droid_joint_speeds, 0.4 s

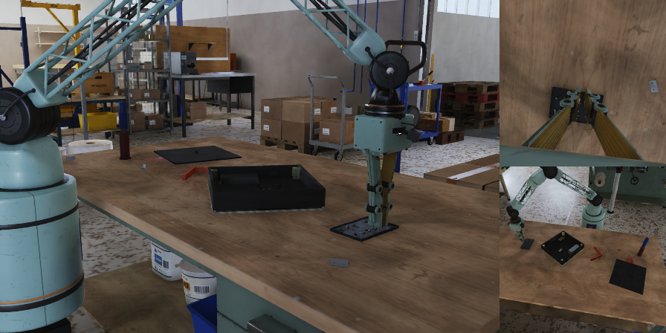R joints 48 48 84 0 47 40, 621 -669 49, 0 0 -100, -100 -3 0, 11. Torso joints 5. Base. Camera -323 -1336 419, 62 75 -22, 77 -64 0

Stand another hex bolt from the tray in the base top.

[-0.01, 0.00, 0.01, 0.00, -0.01, 0.01, 0.92, 0.000, 0.000, 0.000, 0.000]
